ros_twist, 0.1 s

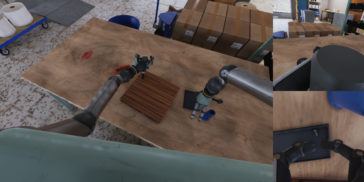R 504 -337 32, -5 2 -100, -98 20 5, 5, tips 0 -12 129, 23 103 129, 0 10 131, -23 103 129. L 740 -6 192, 77 -64 3, -64 -77 3, 0, tips 0 0 138, 23 31 53, 0 17 78, -23 34 48. Base. Camera 121 7 768, 51 7 -86, 14 -99 0

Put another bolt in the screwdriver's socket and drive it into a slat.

right_twist: {linear: {x: -0.001, y: 0.000, z: -0.020}, angular: {x: 0.01, y: 0.00, z: 0.09}}
right_gripper: {position: 0.005}
right_thumb: {thumb_x: 0.000, thumb_y: 0.000, thumb_z: 0.000}
right_index: {index_x: 0.000, index_y: 0.000, index_z: 0.000}
right_middle: {middle_x: 0.000, middle_y: 0.000, middle_z: 0.000}
right_ring: {ring_x: 0.000, ring_y: 0.000, ring_z: 0.000}
left_twist: {linear: {x: -0.002, y: 0.010, z: 0.004}, angular: {x: 0.00, y: 0.00, z: 0.00}}
left_gripper: {position: 0.000}
left_thumb: {thumb_x: 0.000, thumb_y: 0.000, thumb_z: 0.000}
left_index: {index_x: 0.000, index_y: 0.000, index_z: 0.000}
left_middle: {middle_x: 0.000, middle_y: 0.000, middle_z: 0.000}
left_ring: {ring_x: 0.000, ring_y: 0.000, ring_z: 0.000}
cmd_vel: {linear: {x: 0.000, y: 0.000}, angular: {z: 0.00}}
